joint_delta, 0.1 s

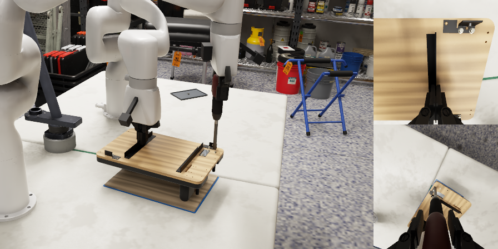R joints 7 13 28 93 -2 74 10, 518 -35 287, -1 7 -100, 41 -91 -7, 44. L joints 35 7 23 127 -4 46 -38, 311 -61 123, 0 0 -100, -99 14 0, 1. Camera 670 -1010 610, -22 89 -40, 96 26 5

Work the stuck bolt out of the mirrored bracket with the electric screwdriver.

R501487493525511477557500 L500500500499499501499499
